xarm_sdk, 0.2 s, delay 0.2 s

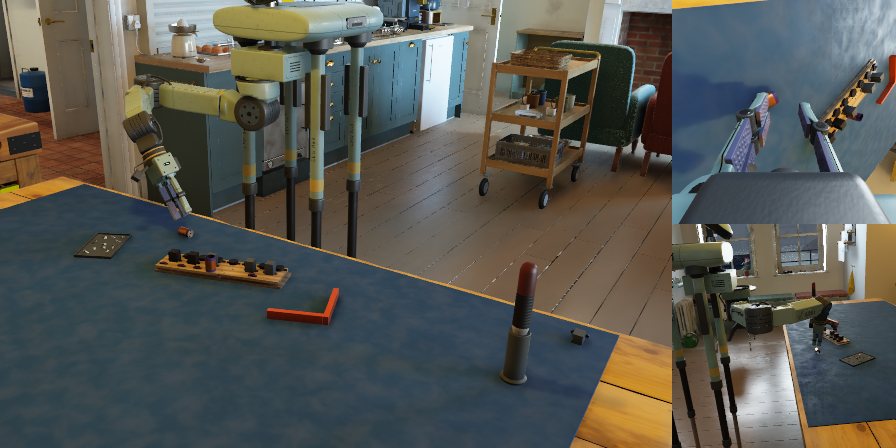R 602 36 78, 0 55 -83, 28 80 53, 38. Base. Camera 1800 1251 707, -79 -48 -37, -53 85 2
arm.set_servo_cartesian([601.9, 36.4, 78.1, 147.5, -8.9, 166.6])
arm.set_gripper_position(272)
base.move(0.0, 0.0, 0.0)

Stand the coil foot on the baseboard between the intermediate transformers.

arm.set_servo_cartesian([601.7, 34.6, 79.2, 149.8, -31.7, 137.8])
